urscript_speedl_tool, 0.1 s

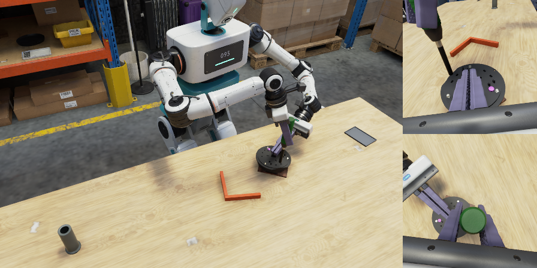R 315 745 846, 38 92 -3, -9 1 -100, 30. L 294 858 898, -64 41 -65, -71 1 70, 3. Base. Camera 927, 0 65 76, 100 0 0

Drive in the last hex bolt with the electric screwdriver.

speedl(in_tool([0.074, -0.086, 0.040, 0.00, 0.00, 0.00]), a=5) # right
rq_move(255) # right
speedl(in_tool([0.000, 0.000, 0.000, 0.00, 0.00, 0.00]), a=5) # left
rq_move(242) # left
set_base([0.000, 0.000, 0.00])
